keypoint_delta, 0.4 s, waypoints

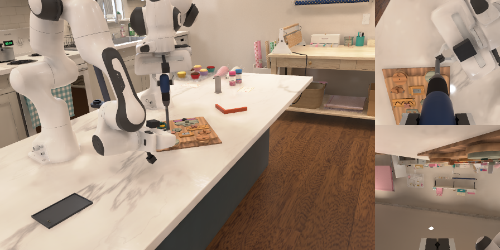R -107 455 1156, 72 15 68, -68 0 73, 2. L -97 266 1164, 0 100 -1, -99 0 -15, 34. Camera 567, -2 35 94, 100 6 0

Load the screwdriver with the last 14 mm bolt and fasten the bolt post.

R504498496491501510496501503 L499500500511500502491500499
